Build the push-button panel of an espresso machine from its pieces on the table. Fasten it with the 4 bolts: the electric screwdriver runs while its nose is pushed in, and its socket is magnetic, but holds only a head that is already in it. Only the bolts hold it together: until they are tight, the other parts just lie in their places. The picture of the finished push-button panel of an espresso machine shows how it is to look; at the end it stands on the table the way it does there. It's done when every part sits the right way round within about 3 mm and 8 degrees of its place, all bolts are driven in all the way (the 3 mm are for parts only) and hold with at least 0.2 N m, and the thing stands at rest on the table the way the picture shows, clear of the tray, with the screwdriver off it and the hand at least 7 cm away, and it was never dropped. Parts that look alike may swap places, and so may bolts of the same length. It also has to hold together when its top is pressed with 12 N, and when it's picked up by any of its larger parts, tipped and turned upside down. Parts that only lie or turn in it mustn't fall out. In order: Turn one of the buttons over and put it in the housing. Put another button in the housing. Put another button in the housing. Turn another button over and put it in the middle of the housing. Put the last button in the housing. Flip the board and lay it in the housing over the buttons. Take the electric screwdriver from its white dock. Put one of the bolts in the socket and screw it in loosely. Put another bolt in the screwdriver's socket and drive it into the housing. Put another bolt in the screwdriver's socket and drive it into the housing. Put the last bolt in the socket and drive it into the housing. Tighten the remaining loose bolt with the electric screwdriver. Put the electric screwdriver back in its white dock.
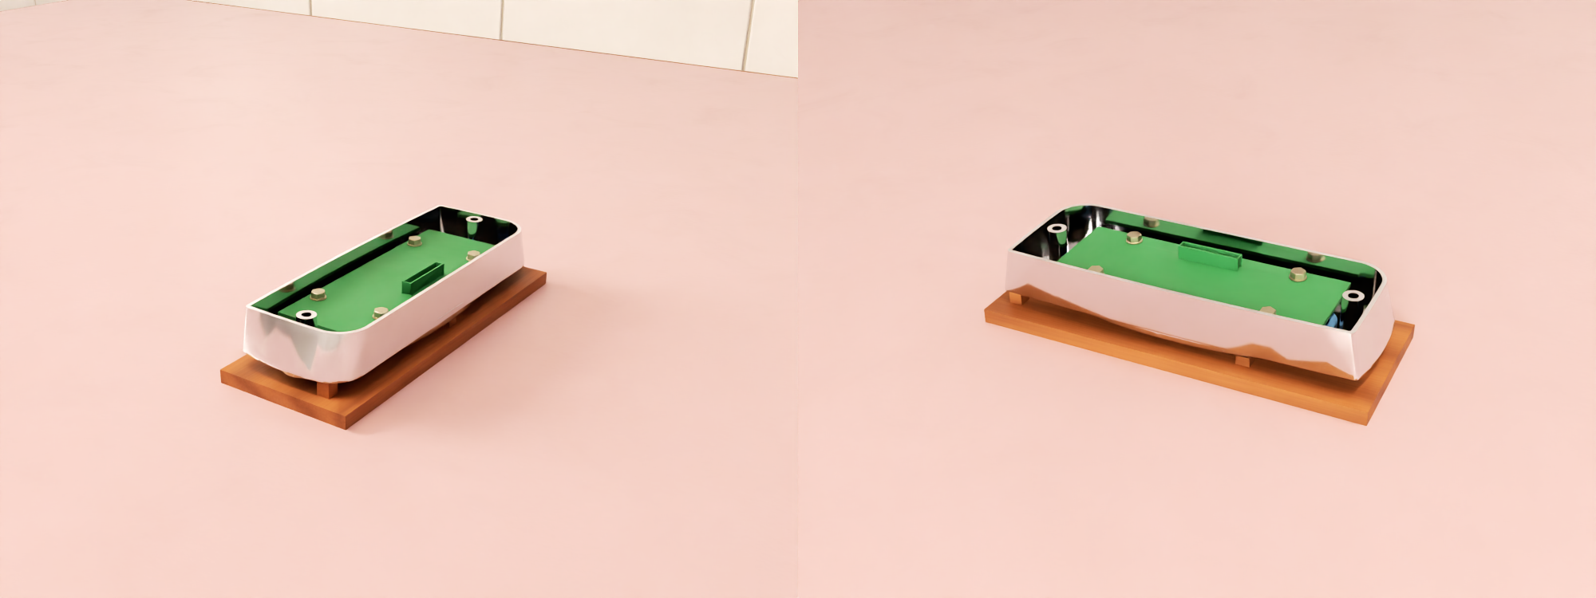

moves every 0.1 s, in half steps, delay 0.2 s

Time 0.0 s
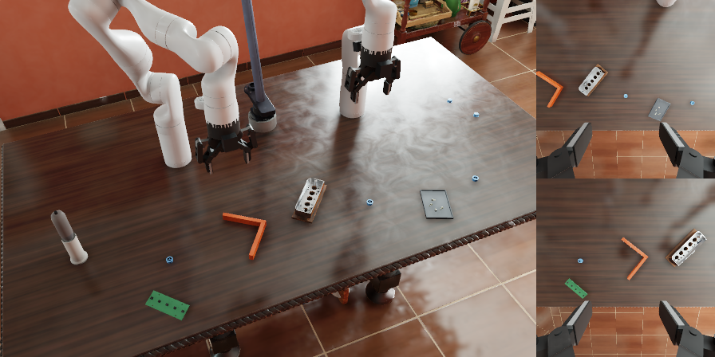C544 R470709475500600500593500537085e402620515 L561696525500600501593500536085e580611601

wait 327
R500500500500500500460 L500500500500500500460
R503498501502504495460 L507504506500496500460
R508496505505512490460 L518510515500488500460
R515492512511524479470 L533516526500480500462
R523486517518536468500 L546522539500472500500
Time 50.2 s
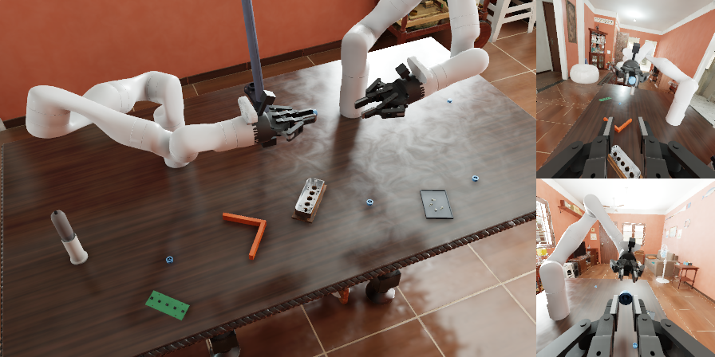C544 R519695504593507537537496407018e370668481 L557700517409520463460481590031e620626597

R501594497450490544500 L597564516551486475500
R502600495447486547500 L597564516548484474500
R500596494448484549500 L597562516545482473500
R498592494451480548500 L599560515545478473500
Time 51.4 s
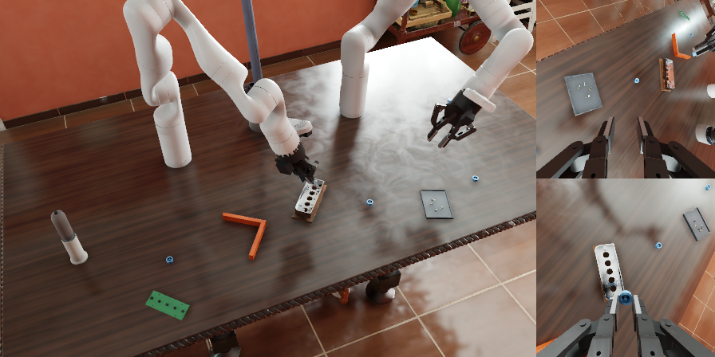C544 R518747501530595513584480449018e432623513 L613736526450584480415456527031e611623591

R500578500483482534500 L598562517529464464500
R501566502490490521500 L597558520525464463500
R499554503 L596556518523464464500
R497540503499498503500 L588554515520466467500
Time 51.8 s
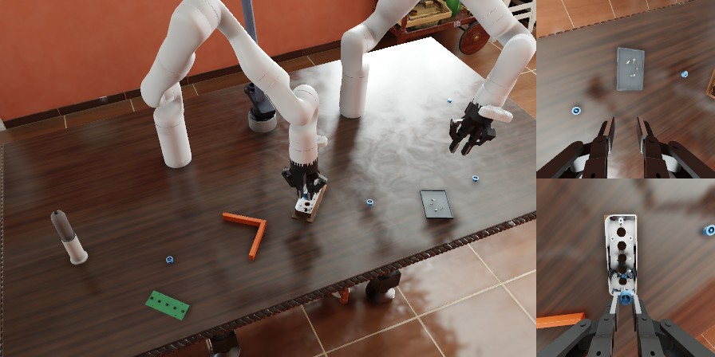C544 R518763500502600501593498465018e456630516 L633749529474596490404474497031e608626583

R496520501 L565552508514474474500e483524447
L545552507508482480500
R500500500 L522552503504490488500
L509550501504496492500
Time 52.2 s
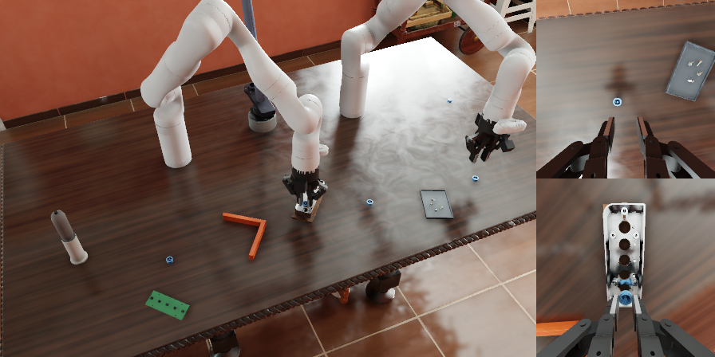C544 R517770500500600500594500466018e462635515 L650760532495600498404495473031e606630573

L501544497
R501500502 L501532497
L500518500
hold
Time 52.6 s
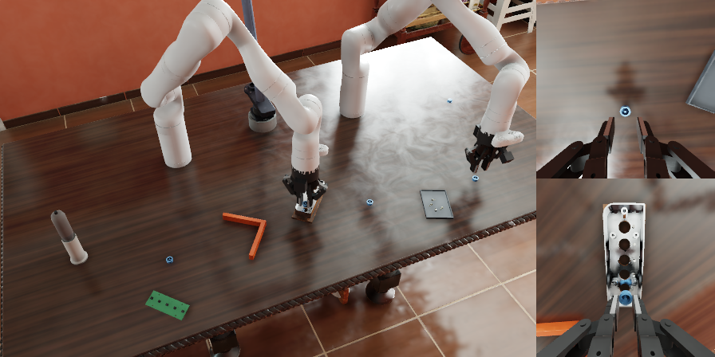C544 R518769500500600500594500466018e462635515 L652770532499600500405499470031e607635567

R500500500
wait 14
R500504500
R498508501
R496512501
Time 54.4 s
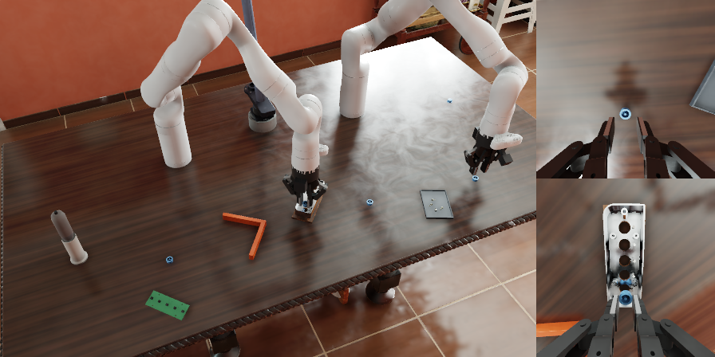C544 R518770500500600500594500466018e462635515 L652771532500600500405500470031e607636566

R498510501
R498510501
R498512501e510504505
R500512500
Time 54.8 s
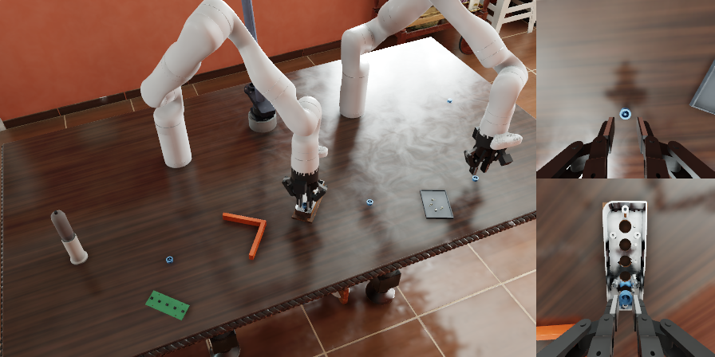C544 R517771500500600500594500466018e463635514 L652771532500600500405500470031e607636566

R500512500
R500510500
R498510501
R500506500
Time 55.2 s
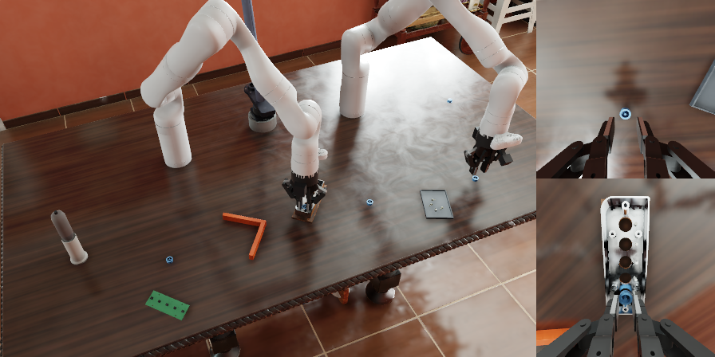C544 R517774500500600500594500466018e464636514 L652771532500600500405500470031e607636566

hold
R500500500
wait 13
R500500500500500500514
hold
hold
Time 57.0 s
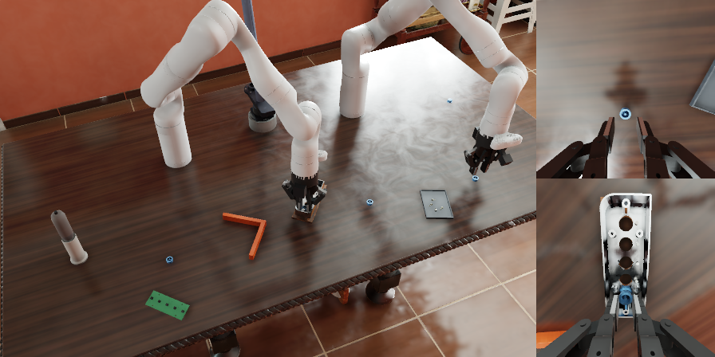C544 R517775500500600500594500466018e465637514 L652771532500600500405500470031e607636566

R500500500500500500495
hold
hold
hold
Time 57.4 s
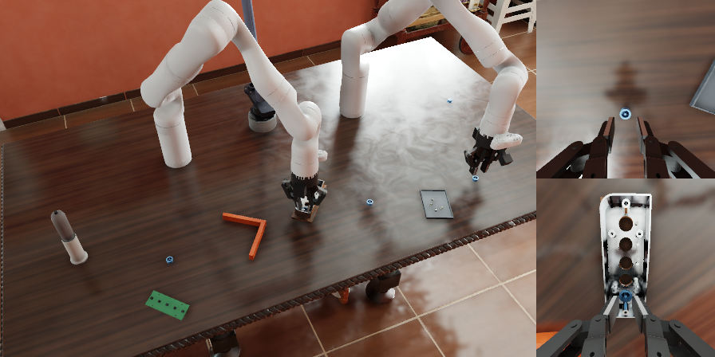C544 R517775500500600500594500466028e465637514 L652771532500600500405500470031e607636566

hold
hold
hold
hold
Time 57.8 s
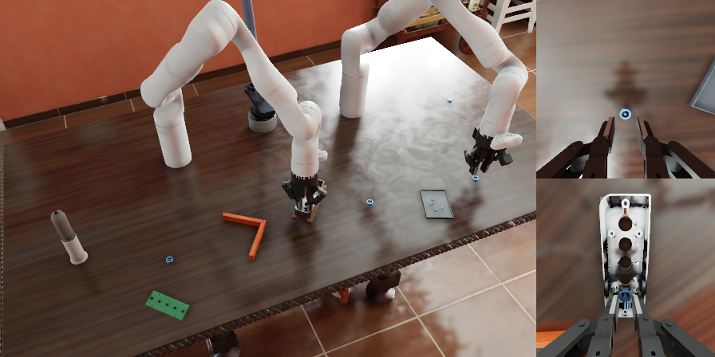C544 R517775500500600500594500466019e465637514 L652771532500600500405500470031e607636566

R500500500500500500504
hold
hold
R500498500500500500497
hold
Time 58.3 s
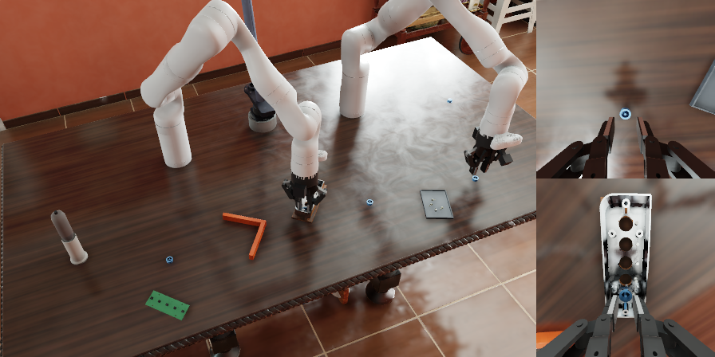C544 R517775500500600500594500466022e465637514 L652771532500600500405500470031e607636566

hold
hold
R500502500
hold
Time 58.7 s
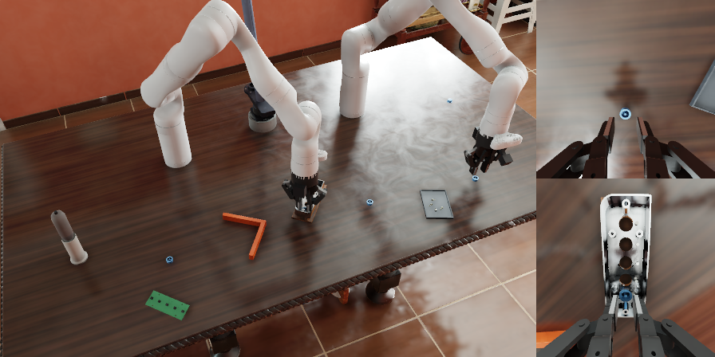C544 R517775500500600500594500466020e465637514 L652771532500600500405500470031e607636566

hold
hold
hold
hold
hold
hold
hold
hold
R500500500
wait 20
R500492500500500500503 L499506503
R500478500500500500503 L499516504
R497458497500502500503 L498526507
R486442492500504500497 L498530507
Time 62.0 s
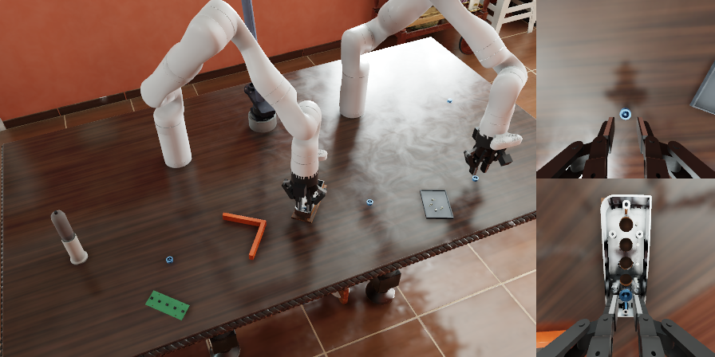C544 R517774501500600500594500466020e465637514 L652772533500600500405500470031e607636566

R467448484500510500500 L499526504
R440472475500518500500 L499516503
R414494463501524502512 L500506500
R403500455500528500500
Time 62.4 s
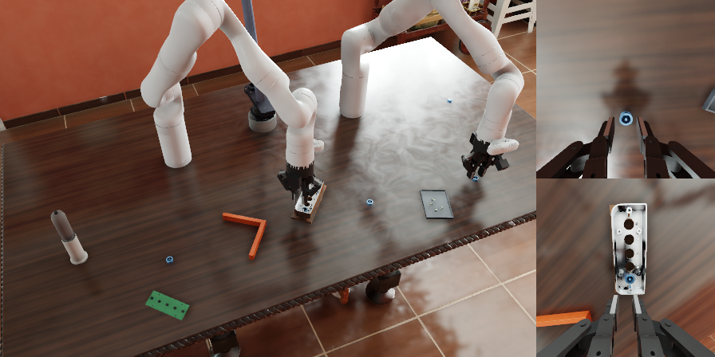C544 R512763498500600500592500461019e458630517 L652778534500600500405500470031e610639565

R396504453500530500500 L500500500
R394506454500530500500
R394506454500530500500
R396504453500530500500
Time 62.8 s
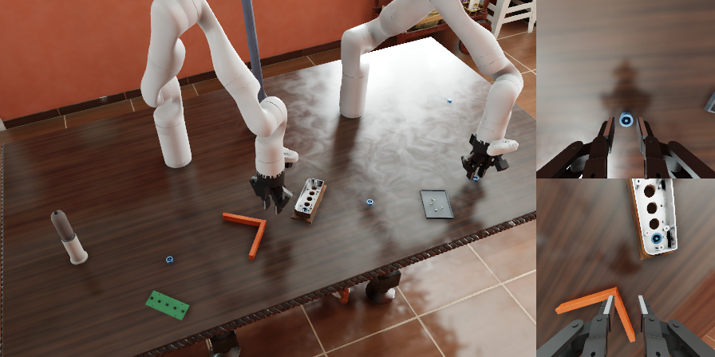C544 R491764489500600500582500443030e446625516 L652778534500600500405500470031e610639565

R398502454500530500500
R396502455502530499500
R396504455500530500500e454494491
R396504453501530502500
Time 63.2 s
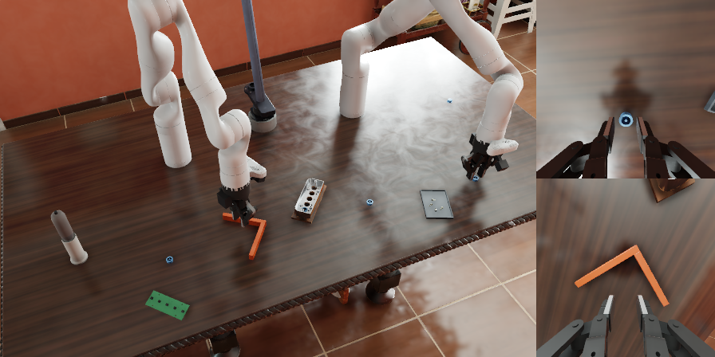C544 R469765480500600500567500426030e434623514 L651778534500600500405500470031e610639565

R396504455501530502500
R395506451500530500500
R397506452500530500500
R397504452500530500500
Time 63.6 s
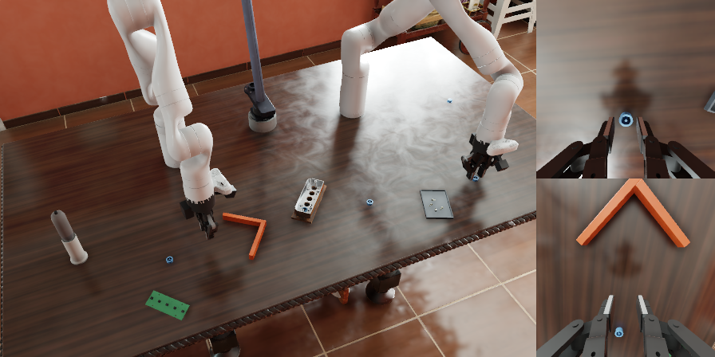C544 R446765470500600500549500413030e424622512 L651778534500600500405500470031e610639565

R410506458500526500500
R429514468500520500500
R455522480500514500500
R478526491
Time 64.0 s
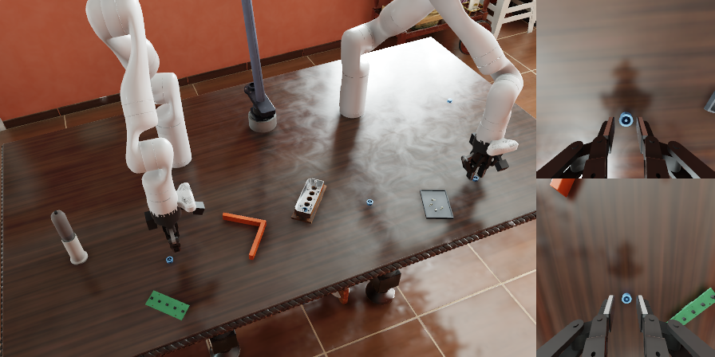C544 R426767461500600501531500405030e413624508 L652778534500600500405500470031e610639565

R496522499
R500512500
hold
hold
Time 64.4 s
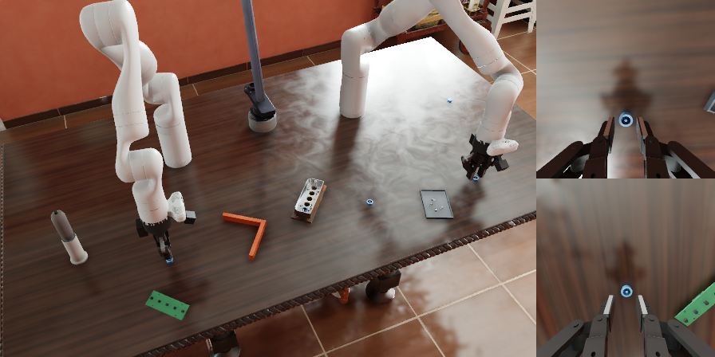C544 R421771459500600501526500403030e410627504 L651778534500600500405500470031e610639565

hold
hold
hold
L500500500500500500482
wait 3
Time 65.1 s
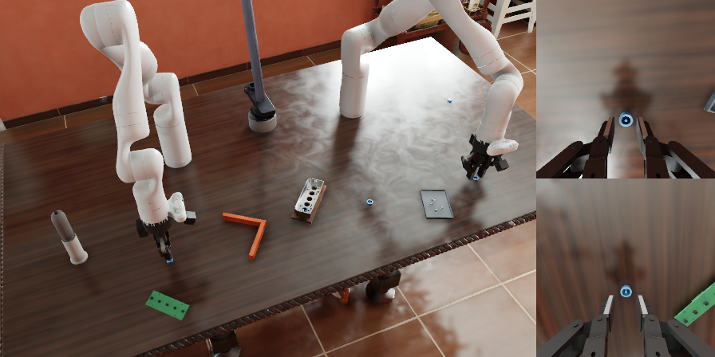C544 R421772459500600500526500404030e410627504 L651778534500600500405500470031e610639565

hold
hold
L500500500500500500493
L500500500500500500504
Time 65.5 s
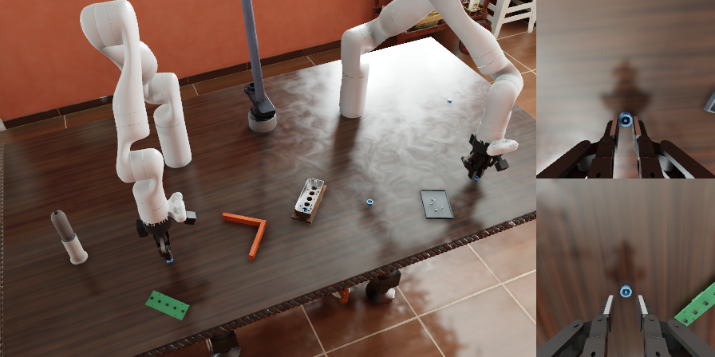C544 R421771459500600500526500404030e410627504 L652778534500600500405500470018e610639565

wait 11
L500492500
L500478500
L493464498
L476456498500504500500
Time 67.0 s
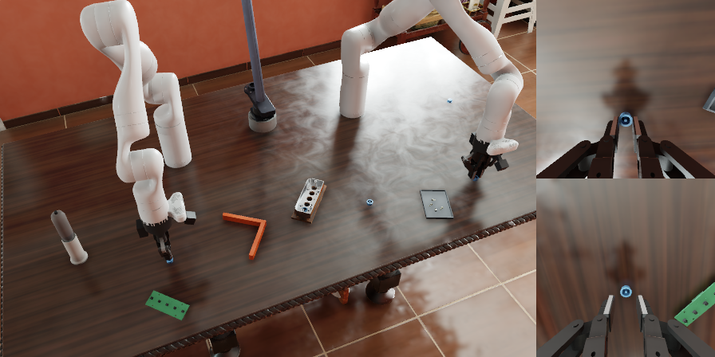C544 R421772459500600500526500404030e410627504 L651777534500600500405500470018e610639565

L448462498500508500500
L421476493500512500500
L398490490502516499500
L390492491502516499500
